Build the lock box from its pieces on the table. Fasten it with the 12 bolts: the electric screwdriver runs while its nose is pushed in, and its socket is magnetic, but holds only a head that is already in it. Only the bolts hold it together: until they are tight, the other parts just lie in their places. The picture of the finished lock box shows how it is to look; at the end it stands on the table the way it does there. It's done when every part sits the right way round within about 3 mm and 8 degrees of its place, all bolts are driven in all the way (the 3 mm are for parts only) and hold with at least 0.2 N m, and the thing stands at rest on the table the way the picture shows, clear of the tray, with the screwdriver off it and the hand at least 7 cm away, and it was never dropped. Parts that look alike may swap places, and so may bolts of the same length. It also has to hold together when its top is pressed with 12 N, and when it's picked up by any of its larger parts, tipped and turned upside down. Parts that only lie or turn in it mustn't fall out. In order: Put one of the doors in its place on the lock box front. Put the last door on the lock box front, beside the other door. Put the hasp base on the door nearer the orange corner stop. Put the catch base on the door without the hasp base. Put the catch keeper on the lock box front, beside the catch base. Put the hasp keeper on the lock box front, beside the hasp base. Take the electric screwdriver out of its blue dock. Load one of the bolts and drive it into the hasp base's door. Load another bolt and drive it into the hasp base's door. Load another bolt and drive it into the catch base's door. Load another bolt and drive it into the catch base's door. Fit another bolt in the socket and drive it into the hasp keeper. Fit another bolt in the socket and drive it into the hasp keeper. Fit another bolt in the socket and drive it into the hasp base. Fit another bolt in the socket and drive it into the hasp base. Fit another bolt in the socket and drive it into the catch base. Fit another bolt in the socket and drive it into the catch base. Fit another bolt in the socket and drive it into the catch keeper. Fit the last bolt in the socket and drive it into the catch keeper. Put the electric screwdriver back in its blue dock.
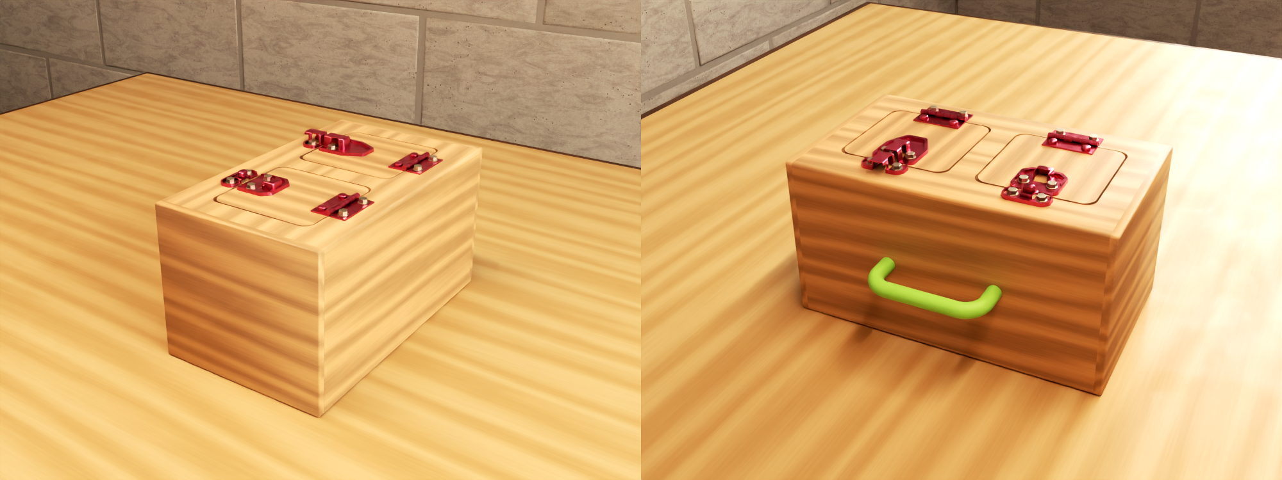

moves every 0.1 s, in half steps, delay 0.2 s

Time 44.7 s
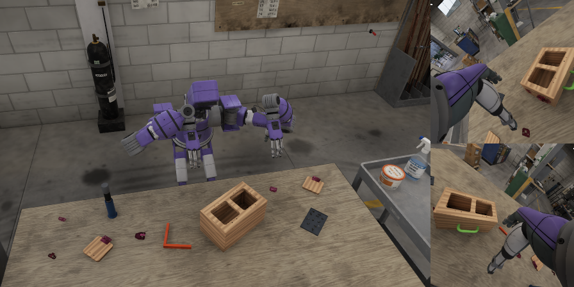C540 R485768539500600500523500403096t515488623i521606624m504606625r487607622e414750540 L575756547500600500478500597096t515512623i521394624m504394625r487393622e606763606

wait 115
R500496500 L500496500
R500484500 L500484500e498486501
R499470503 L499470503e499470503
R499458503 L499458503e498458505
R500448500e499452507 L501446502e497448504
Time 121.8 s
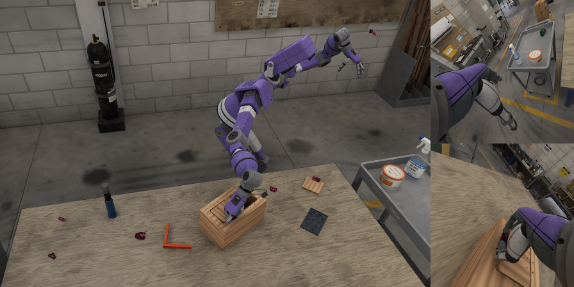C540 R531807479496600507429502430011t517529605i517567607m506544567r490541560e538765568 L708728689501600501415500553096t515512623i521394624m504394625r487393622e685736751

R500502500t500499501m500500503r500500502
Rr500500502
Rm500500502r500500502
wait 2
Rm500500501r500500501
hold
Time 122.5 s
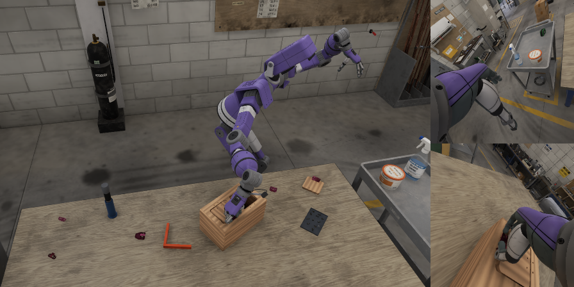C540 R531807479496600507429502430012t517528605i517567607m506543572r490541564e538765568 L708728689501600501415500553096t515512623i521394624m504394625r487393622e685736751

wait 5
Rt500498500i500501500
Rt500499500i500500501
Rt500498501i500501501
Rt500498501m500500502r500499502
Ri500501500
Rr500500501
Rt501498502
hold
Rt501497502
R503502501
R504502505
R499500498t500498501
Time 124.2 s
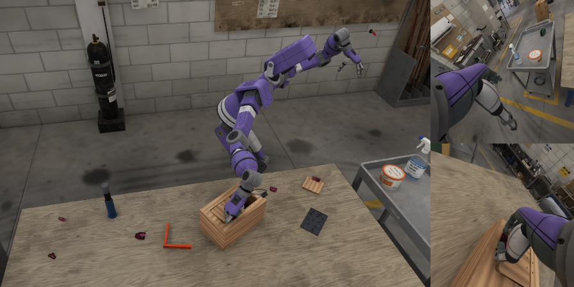C540 R531807479496600507429502430014t517526606i517568608m506543574r490540566e538765568 L708728689501600501415500553096t515512623i521394624m504394625r487393622e685736751

hold
hold
hold
hold
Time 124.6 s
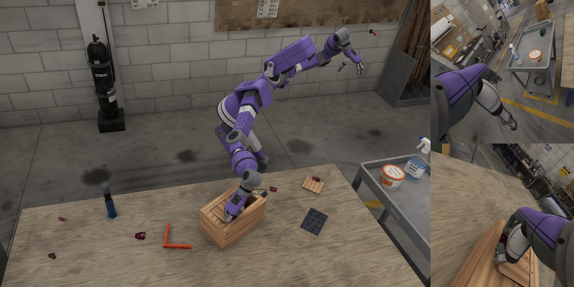C540 R531807479496600507429502430016t517524607i517568608m506543574r490540566e538765568 L708728689501600501415500553096t515512623i521394624m504394625r487393622e685736751

R500502500
Rt500501500
hold
hold
hold
Rt500501500
hold
hold
hold
R500502500
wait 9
Rt500500501
hold
hold
hold
hold
hold
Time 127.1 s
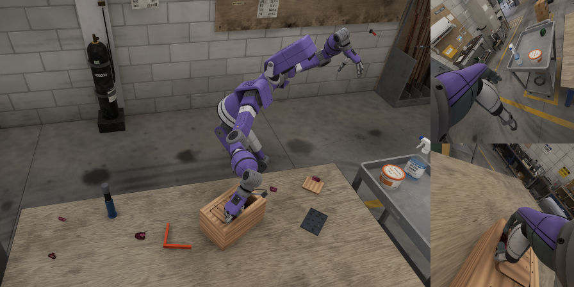C540 R531807479496600507429502430015t517525606i517568608m506543574r490540566e538765568 L708728689501600501415500553096t515512623i521394624m504394625r487393622e685736751

Rt500499501
hold
hold
Rt500498500
hold
hold
hold
hold
hold
hold
hold
hold
hold
hold
hold
Rt500500501
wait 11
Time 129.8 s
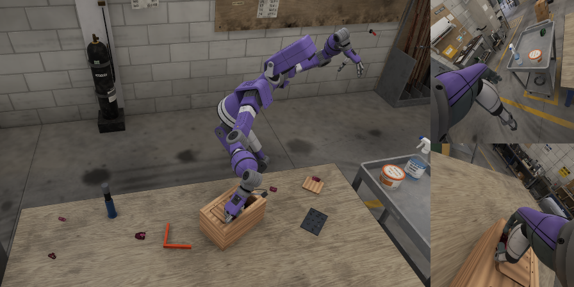C540 R531807479496600507429502430015t517526607i517568608m506543574r490540566e538765568 L708728689501600501415500553096t515512623i521394624m504394625r487393622e685736751

hold
hold
hold
hold
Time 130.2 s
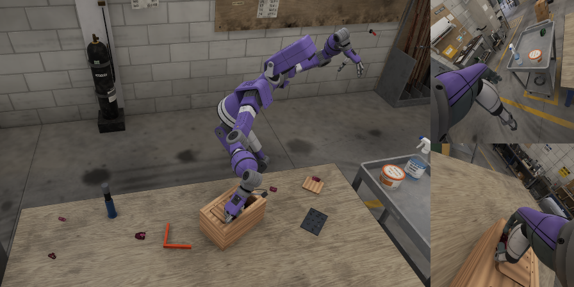C540 R531807479496600507429502430015t517526607i517568608m506543574r490540566e538765568 L708728689501600501415500553096t515512623i521394624m504394625r487393622e685736751

hold
hold
hold
Rt501500500
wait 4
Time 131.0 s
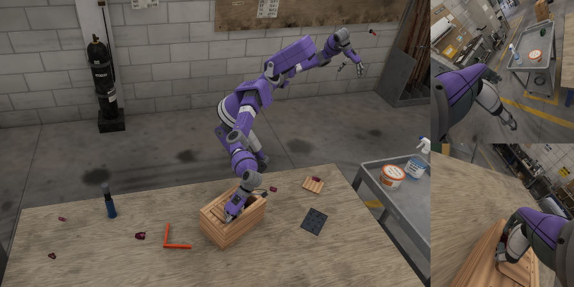C540 R531807479496600507429502430015t517526607i517568608m506543574r490540566e538765568 L708728689501600501415500553096t515512623i521394624m504394625r487393622e685736751

Rt500500499
hold
hold
Rt500500501
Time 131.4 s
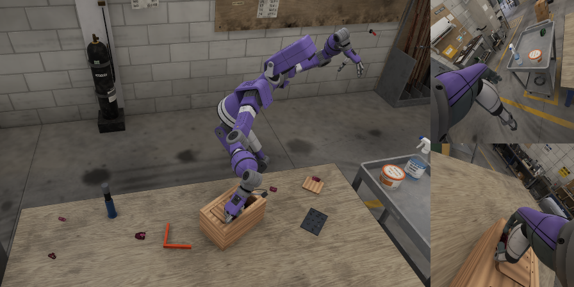C540 R531807479496600507429502430015t518526606i517568608m506543574r490540566e538765568 L708728689501600501415500553096t515512623i521394624m504394625r487393622e685736751

hold
hold
Rt499500501
hold
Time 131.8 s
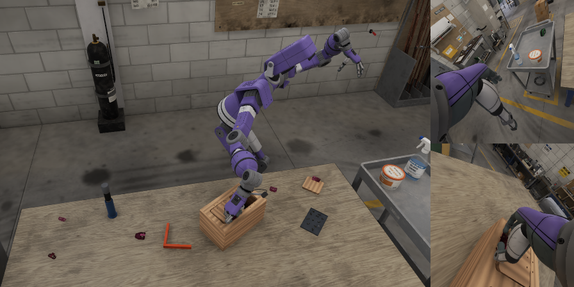C540 R531807479496600507429502430015t518526606i517568608m506543574r490540566e538765568 L708728689501600501415500553096t515512623i521394624m504394625r487393622e685736751

hold
hold
Rt500499500
hold
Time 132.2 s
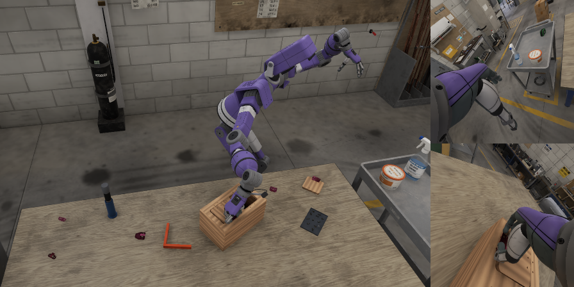C540 R531807479496600507429502430015t517526607i517568608m506543574r490540566e538765568 L708728689501600501415500553096t515512623i521394624m504394625r487393622e685736751

hold
hold
hold
Rt501500500
hold
hold
hold
Rt500500499
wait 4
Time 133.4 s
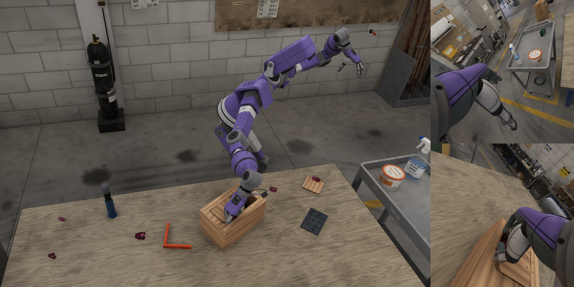C540 R531807479496600507429502430015t517526606i517568608m506543574r490540566e538765568 L708728689501600501415500553096t515512623i521394624m504394625r487393622e685736751

hold
Rt500499501
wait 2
Rt499500501
hold
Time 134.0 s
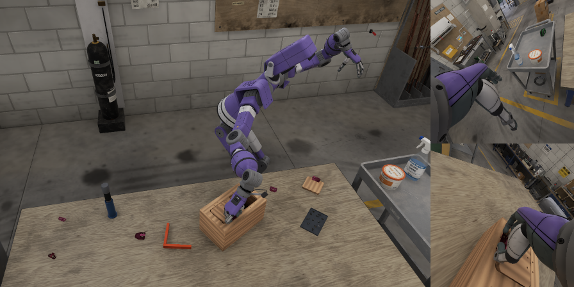C540 R531807479496600507429502430015t517525606i517568608m506543574r490540566e538765568 L708728689501600501415500553096t515512623i521394624m504394625r487393622e685736751

hold
hold
hold
Rt500501500
hold
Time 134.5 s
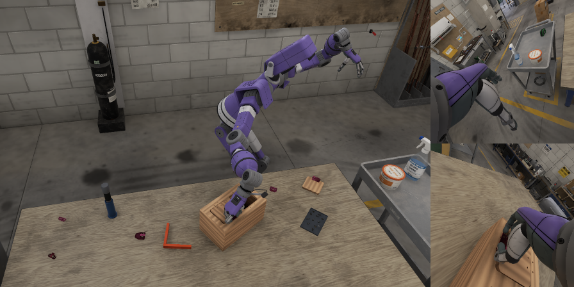C540 R531807479496600507429502430015t517526607i517568608m506543574r490540566e538765568 L708728689501600501415500553096t515512623i521394624m504394625r487393622e685736751

hold
Rt501500499
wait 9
Rt500500501
hold
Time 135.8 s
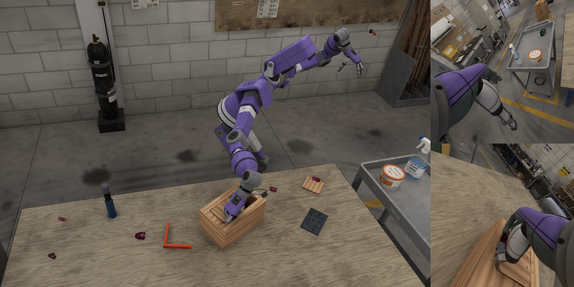C540 R531807479496600507429502430015t517526606i517568608m506543574r490540566e538765568 L708728689501600501415500553096t515512623i521394624m504394625r487393622e685736751

hold
hold
hold
Rt499500500
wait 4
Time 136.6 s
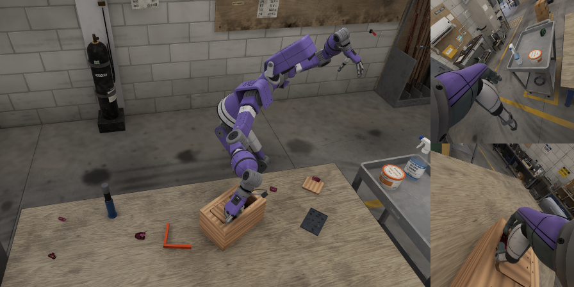C540 R531807479496600507429502430015t517526606i517568608m506543574r490540566e538765568 L708728689501600501415500553096t515512623i521394624m504394625r487393622e685736751

hold
Rt500499500
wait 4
R497502499t501500500
hold
R497502499
R499504498
R499504498
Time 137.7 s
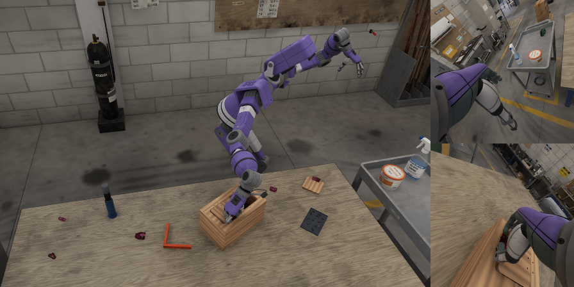C540 R530808479496600507429502430015t517526606i517568608m506543574r490540566e538765568 L708728689501600501415500553096t515512623i521394624m504394625r487393622e685736751

R497502499
R497502499
hold
R499502498
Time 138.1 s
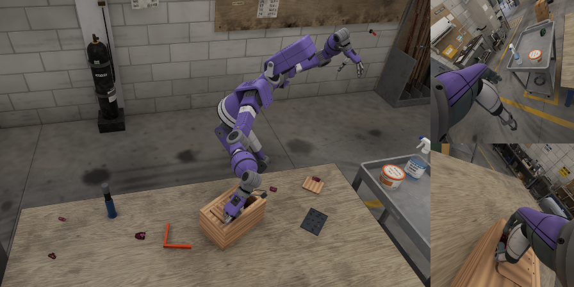C540 R530808478496600507429502430015t518526606i517568608m506543574r490540566e538765568 L708728689501600501415500553096t515512623i521394624m504394625r487393622e685736751

R499502498
R500504500
R500504500
hold
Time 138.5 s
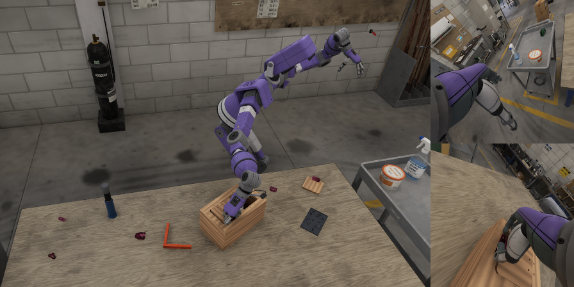C540 R530808478496600507429502430015t518526606i517568608m506543574r490540566e538765568 L708728689501600501415500553096t515512623i521394624m504394625r487393622e685736751

R500502500
R500504500
hold
hold
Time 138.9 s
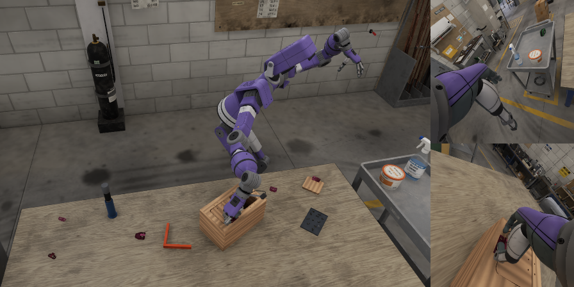C540 R530809478496600507429502430015t518526606i517568608m506543574r490540566e538765568 L708728689501600501415500553096t515512623i521394624m504394625r487393622e685736751

hold
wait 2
Re515518500
hold
hold
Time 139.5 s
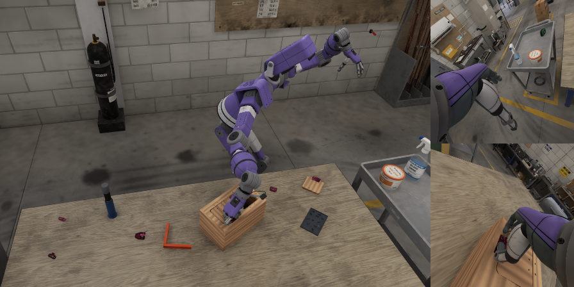C540 R530809478496600506429502430015t518526606i517568608m506543574r490540566e540767568 L708728689501600501415500553096t515512623i521394624m504394625r487393622e685736751

hold
hold
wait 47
R500496500
R499490503t499496500i499504500
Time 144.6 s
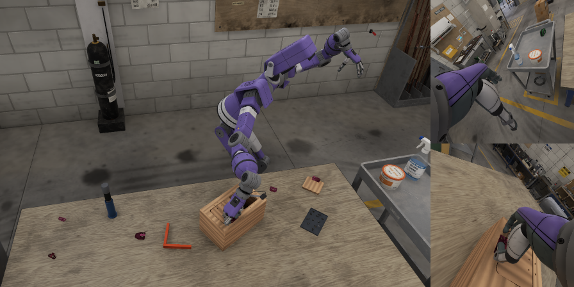C540 R530809478496600507429502430015t518526606i517568608m506543574r490540566e540768568 L708728689501600501415500553096t515512623i521394624m504394625r487393622e685736751

R498482505t498491501i499509500
R495478513t498490501i498510500
R494474520i499507500
R494476525
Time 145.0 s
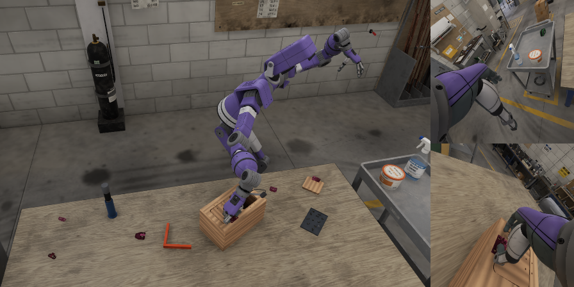C540 R529806479496600506428502430026t516518607i516576608m506543574r490540566e538767569 L709728689501600501415500553096t515512623i521394624m504394625r487393622e685736751

R494482520
R495488513
hold
hold
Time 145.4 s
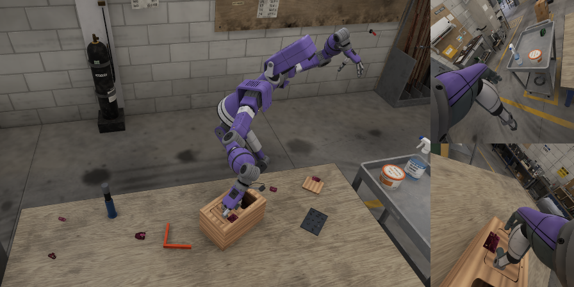C540 R528802484496600506428501430031t515515607i516579608m506543574r490540566e532769571 L708728689501600501415500553096t515512623i521394624m504394625r487393622e685736751

hold
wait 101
R504500503
R511500508500496500500
R523498516500490500500
